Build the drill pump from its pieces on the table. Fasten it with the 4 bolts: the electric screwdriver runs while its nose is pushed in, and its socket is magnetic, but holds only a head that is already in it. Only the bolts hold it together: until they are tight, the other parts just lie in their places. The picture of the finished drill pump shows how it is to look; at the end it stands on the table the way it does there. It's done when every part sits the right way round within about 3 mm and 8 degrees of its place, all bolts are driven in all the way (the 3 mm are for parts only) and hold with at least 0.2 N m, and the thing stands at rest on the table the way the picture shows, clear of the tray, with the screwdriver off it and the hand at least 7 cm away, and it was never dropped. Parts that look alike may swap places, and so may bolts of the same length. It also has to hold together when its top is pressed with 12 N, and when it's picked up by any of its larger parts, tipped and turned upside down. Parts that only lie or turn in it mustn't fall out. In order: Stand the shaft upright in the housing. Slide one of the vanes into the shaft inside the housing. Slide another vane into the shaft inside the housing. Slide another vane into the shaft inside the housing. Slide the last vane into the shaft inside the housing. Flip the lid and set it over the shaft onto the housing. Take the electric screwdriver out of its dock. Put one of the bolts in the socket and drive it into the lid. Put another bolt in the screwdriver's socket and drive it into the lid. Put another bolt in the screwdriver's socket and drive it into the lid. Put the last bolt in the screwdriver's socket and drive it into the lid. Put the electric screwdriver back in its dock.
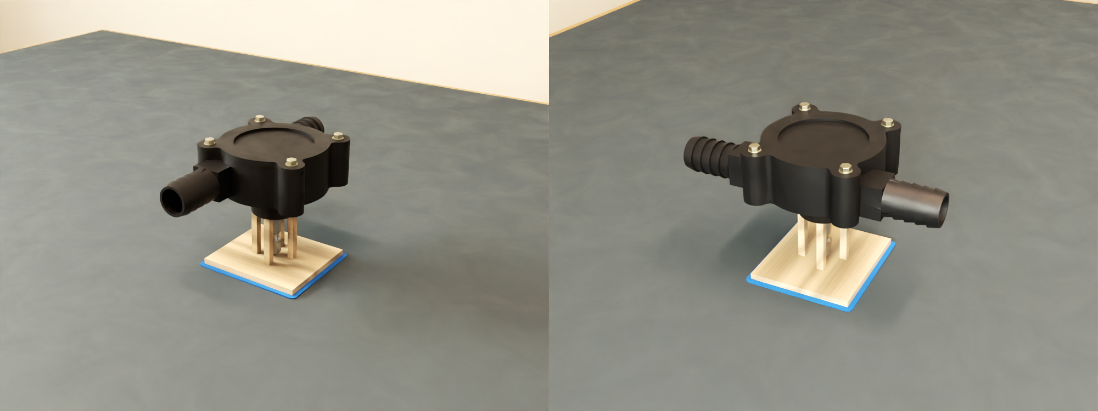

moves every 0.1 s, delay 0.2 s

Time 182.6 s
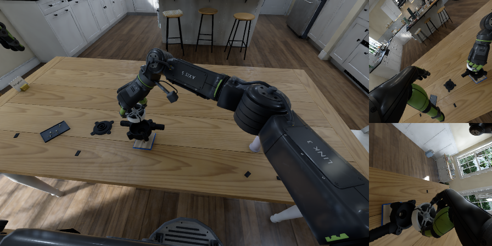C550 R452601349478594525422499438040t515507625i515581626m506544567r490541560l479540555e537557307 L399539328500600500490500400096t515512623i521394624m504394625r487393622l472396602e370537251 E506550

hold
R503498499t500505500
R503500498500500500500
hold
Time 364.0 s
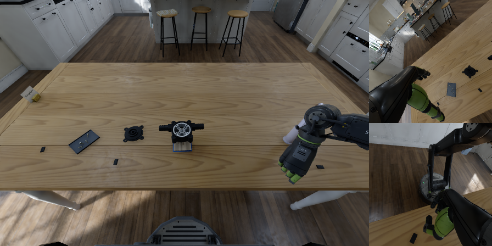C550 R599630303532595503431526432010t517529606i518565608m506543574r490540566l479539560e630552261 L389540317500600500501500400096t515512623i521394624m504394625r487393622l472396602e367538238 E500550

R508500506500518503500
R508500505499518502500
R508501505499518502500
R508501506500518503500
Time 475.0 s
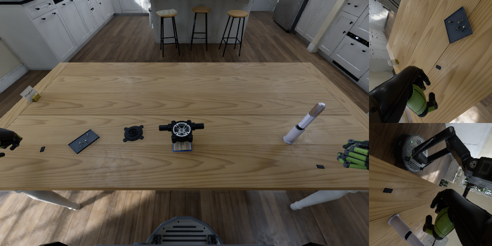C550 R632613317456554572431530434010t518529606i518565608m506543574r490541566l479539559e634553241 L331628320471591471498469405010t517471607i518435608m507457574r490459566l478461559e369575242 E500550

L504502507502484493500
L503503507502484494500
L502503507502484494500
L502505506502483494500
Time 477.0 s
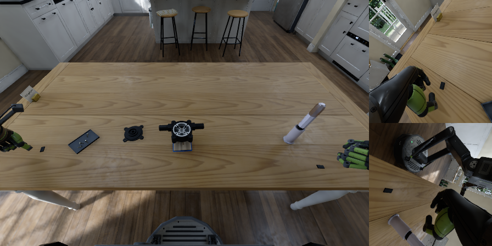C550 R632613317456554572431530434010t518529606i518565608m506543574r490541566l479539559e634553241 L337636331517599500591485462010t517471607i518435608m507457574r490459566l478461559e376589248 E500550

L501503500506484503500
L501503500506484503500
L501503500506484503500
L502502500506484503500
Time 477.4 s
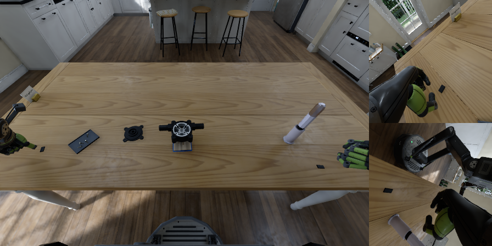C550 R632613317456554572431530434010t518529606i518565608m506543574r490541566l479539559e634553241 L338638331511598514599491486010t517471607i518435608m507457574r490459566l478461559e378593247 E500550

L501503500506484503500e507507502
L501504501507484504500
L502504501506484504500
L503505501506485503500
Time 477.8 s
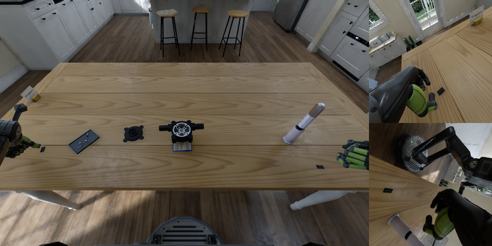C550 R633614317456554572431530434010t518529606i518565608m506543574r490541566l479539559e634553241 L338640332501597525600496509010t517471607i518435608m507457574r490459566l478461559e381598248 E500550

L502504501505487503500
L501503500504490503500
L500502500503493502500
hold
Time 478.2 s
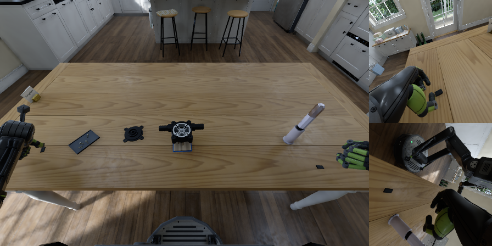C550 R632614317456554571431530434010t518529606i518565608m506543574r490541566l479539559e634553241 L338642333491594532596499528010t517471607i518435608m507457574r490459566l478461559e385602250 E500550

L500500500
hold
hold
hold
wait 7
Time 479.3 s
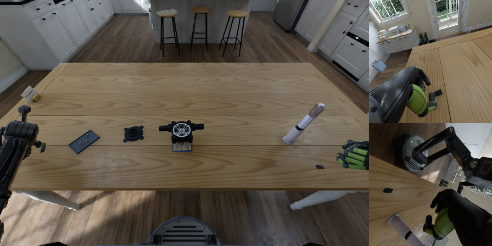C550 R632614317456554572431530434010t518529606i518565608m506543574r490541566l479539559e634553241 L338642333490594533595500531010t517471607i518435608m507457574r490459566l478461559e385603250 E500550

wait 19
L500501500
L500507502
L500514504
L500517504
L499517503
L499514502
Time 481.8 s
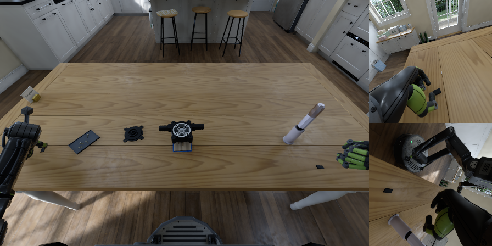C550 R632614317456554572431530434010t518529606i518565608m506543574r490541566l479539559e634553241 L339646334490594532595499531010t517471607i518435608m507457574r490459566l478461559e387604252 E500550

L500510500
L500505499
hold
hold
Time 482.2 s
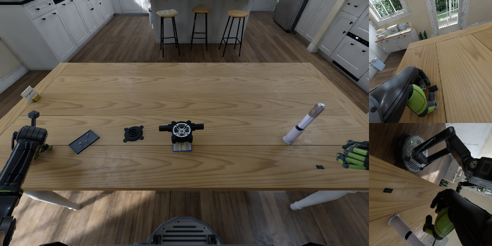C550 R632614317456554571431530434010t518529606i518565608m506543574r490541566l479539559e634553241 L339652335490594532595500531010t517471607i518435608m507457574r490459566l478461559e389606253 E500550

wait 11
L500501499
L500502499
hold
L499501500
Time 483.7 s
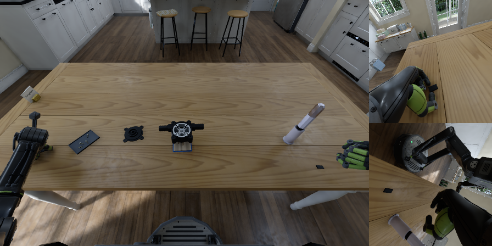C550 R632614317456554572431530434010t518529606i518565608m506543574r490541566l479539559e634553241 L339652335490594533595500531010t517471607i518435608m507457574r490459566l478461559e389606253 E500550

L499502500
L500503500t500497500i500501500
Lt501497499i501502499l501500499
Lt501495498i501504498m500500497r500500497l501500497
Li501504498
L498502499i500503499m500500497r500500497l501500497
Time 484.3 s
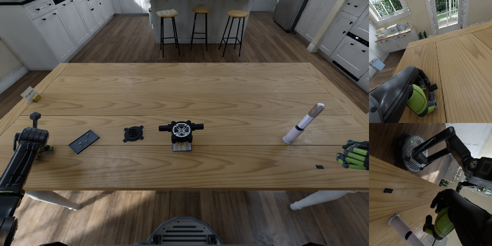C550 R632614317456554572431530434010t518529606i518565608m506543574r490541566l479539559e634553241 L339652335490594533595500531008t517470606i518437607m507457574r490460566l479461559e389606253 E500550

L499502499t500498500i500502500m500500497r500500497l500500498
L499502499t500498500m500500497l500500498
L499503499t500497500i500502500m500500497r500500497l500500498
Lm500500497r500500497l500499498
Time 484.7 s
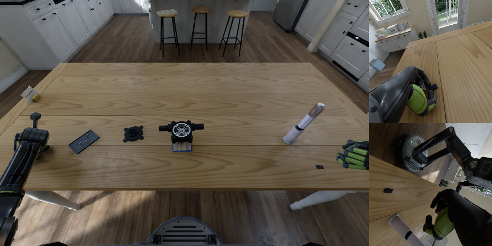C550 R632614317456554572431530434010t518529606i518565608m506543574r490541566l479539559e634553241 L338653335490594533595500531003t518466605i518440606m507457569r490460561l479461555e389606253 E500550

Li500502500m500500497l500499498
L499504499r500499498
Li501503500m500499498l500499499
Lt500496499l500499499
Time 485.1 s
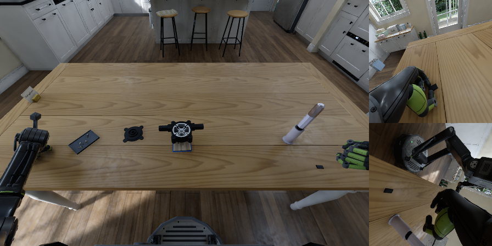C550 R632614317456554572431530434010t518529606i518565608m506543574r490541566l479539559e634553241 L338653335490594533595500531003t518466605i518440606m507457565r490460558l479460553e389606253 E500550

Lm500499498r499499499l500499499
Li500503499
Lr500499499
Lr500499499l500500499
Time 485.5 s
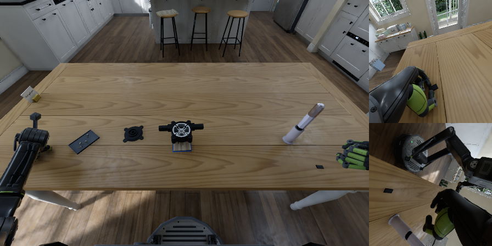C550 R632614317456554572431530434010t518529606i518565608m506543574r490541566l479539559e634553241 L338653335490594533595500531003t519466605i519441607m507455563r490458557l478458552e388606253 E500550

Le531526510
hold
hold
hold
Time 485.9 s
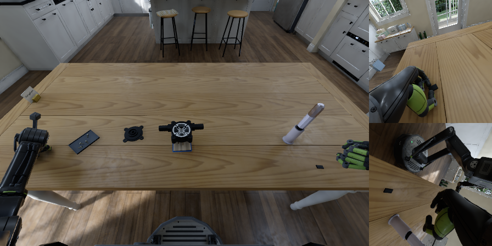C550 R632614317456554572431530434010t518529606i518565608m506543574r490541566l479539559e634553241 L338652335490594533595499531003t518466605i518440606m507455563r490457556l478458551e396612256 E500550

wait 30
Lt499496499
hold
hold
hold
Li501504499
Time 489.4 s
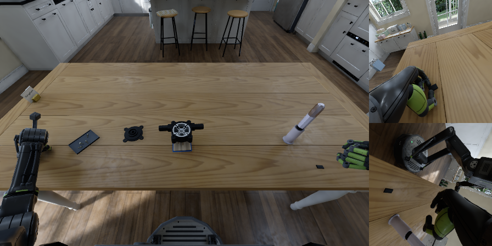C550 R632614317456554572431530434010t518529606i518565608m506543574r490541566l479539559e634553241 L338652335489594533595500531003t518465605i518440607m507455563r490457556l478458551e396612256 E500550

hold
hold
Li500504499
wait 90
L500502499
L500494500499500500500
L501486501499502502500
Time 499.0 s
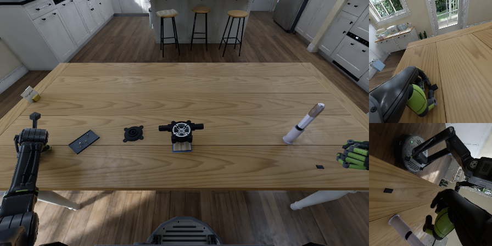C550 R632614317456554572431530434010t518529606i518565608m506543574r490541566l479539559e634553241 L338652335489594533595500531002t518465606i518440607m507455563r490457556l478458551e396612256 E500550

L503481502499506504500
L508481503497510506500i501505497
L514481504496513508500
L518482506496514509500
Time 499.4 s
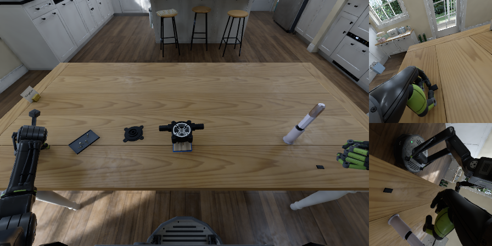C550 R632614317456554571431530434010t518529606i518565608m506543574r490541566l479539559e634553241 L340647335488594531597505525002t517465606i518440608m507455563r490457556l478458551e395611254 E500550

L521483507496515510500i501505498
L523484508496515510500e494497491
L525485508496515510500
L526485508496515510500t501495498
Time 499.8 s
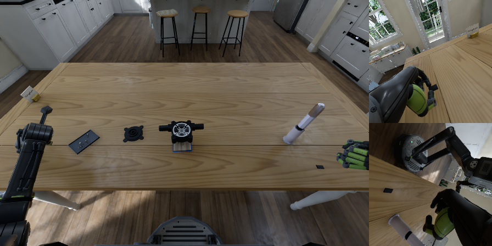C550 R632614317456554572431530434010t518529606i518565608m506543574r490541566l479539559e634553241 L348639338480594528598520503002t517466606i518440607m507455563r490457556l478458551e393611249 E500550

L527485507496515511500
L528486507496514511500
L529487507496514511500
L528488507496514511500e495496499
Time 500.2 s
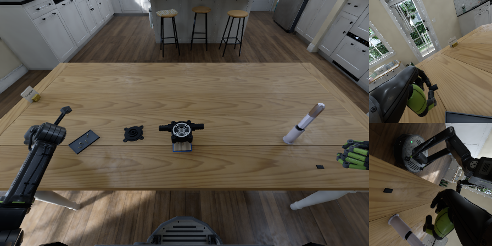C550 R632614317456554572431530434010t518529606i518565608m506543574r490541566l479539559e634553241 L359632342471592528592535480002t518466606i518441607m507455563r490457556l478458551e392610247 E500550

L528488507496514511500
L529488506497513511500
L531488505497513512500
L532488504496514512500
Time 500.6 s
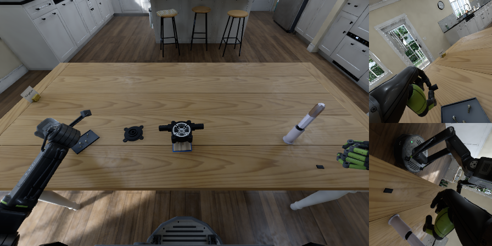C550 R632614317456554571431530434010t518529606i518565608m506543574r490541566l479539559e634553241 L372627345462588529578548459002t518466606i518441608m507455563r490457556l478458551e390609247 E500550

L531488504496513512500e497496503
L532488504497513512500
L533490502497513512500
L535491502496513512500
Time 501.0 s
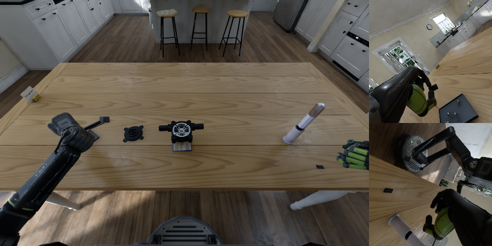C550 R632614317456554572431530434010t518529606i518565608m506543574r490541566l479539559e634553241 L385621347451581533558558443002t518466606i518441608m507455563r490457556l478458551e390608249 E500550

L535490503496513512500
L534491504496512513500e503500511
L534492503496512513500
L534491502496512513500
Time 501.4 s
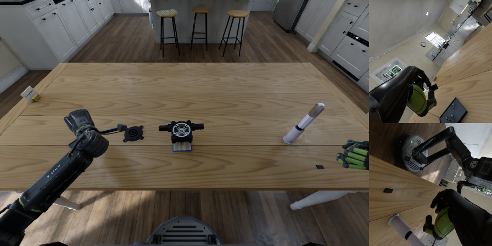C550 R632614317456554572431530434010t518529606i518565608m506543574r490541566l479539559e634553241 L401617349444573538534563430002t518466606i518441608m507455563r490457556l478458551e391609252 E500550

L537490502496513513500
L538489502496512513500
L538490501496512513500e510503516
L539492500495512514500
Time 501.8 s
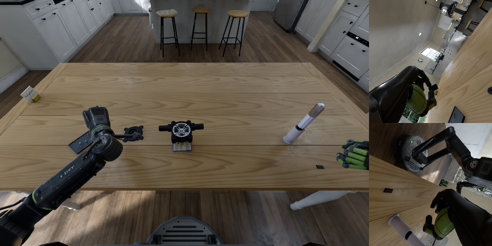C550 R632614317456554571431530434010t518529606i518565608m506543574r490541566l479539559e634553241 L417612350437563545507562422002t518466606i518441608m507455563r490457556l478458551e395610257 E500550

L539492499495511514500
L540491498495511513500
L542492499494511513500e518502520
L545494499494511514500
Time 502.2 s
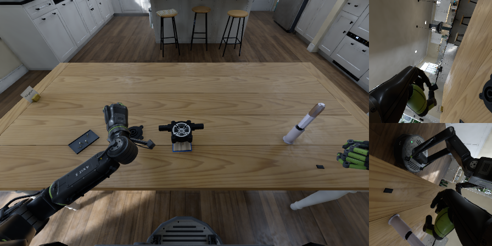C550 R632614317456554571431530434010t518529606i518565608m506543574r490541566l479539559e634553240 L434608351433553551481555419002t518466606i518441608m507455563r490457556l478458551e401612264 E500550

L546495498494510514500
L547496495494510514500e528505522
L549496494493510514500
L549498493492509513500
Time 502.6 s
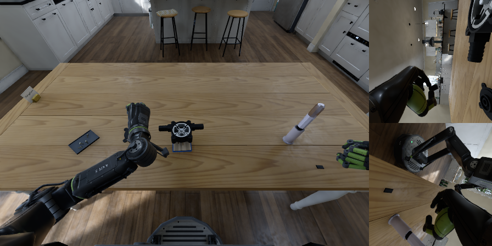C550 R632614317456554571431530434010t518529606i518565608m506543574r490541566l479539559e634553240 L454606350431544557458541419002t518466606i518441608m507455563r490457556l478458551e411614274 E500550

L552500493492509513500
L552504492491509513500e540499518
L549508491490509513500
L540513491491507511500
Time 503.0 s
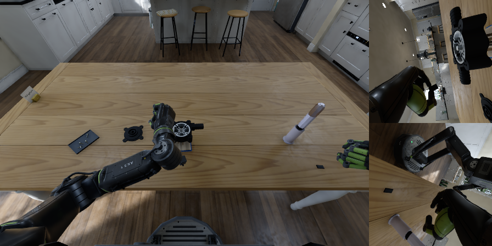C550 R632614317456554571431530434010t518529606i518565608m506543574r490541566l479539559e633552240 L476605348431536562441521422002t518466606i518441608m507455563r490457556l478458551e428615282 E500550

L525520493493505508500
L511524496495503505500
L503522498
L499515500
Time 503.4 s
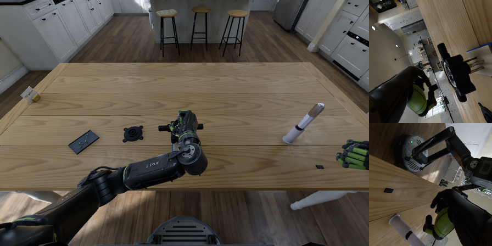C550 R632614317456554571431530434010t518529606i518565608m506543574r490541566l479539559e633553240 L491612345431533564432501427002t518466606i518441608m507455563r490457556l478458551e437616283 E500550

L499507500500501499500
R499499499 L499502499
hold
hold
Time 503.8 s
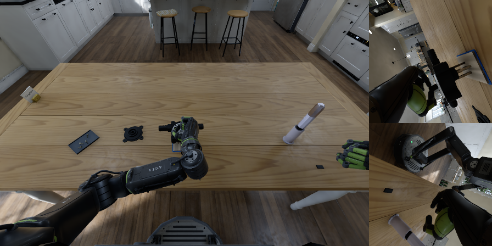C550 R632614317456554571431530434010t518529606i518565608m506543574r490541566l479539559e633553240 L492618345432534565431500427002t518466606i518441608m507455563r490457556l478458551e436617282 E500550

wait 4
Li501504498
hold
hold
hold
